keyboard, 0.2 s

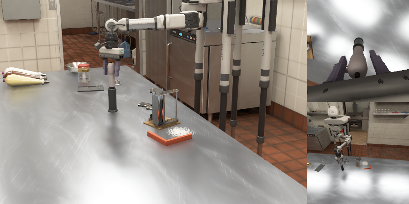R -202 459 1917, -4 100 -8, -87 0 49, 56. Base. Camera 648, 0 30 95, 100 1 0

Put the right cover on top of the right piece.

> r8
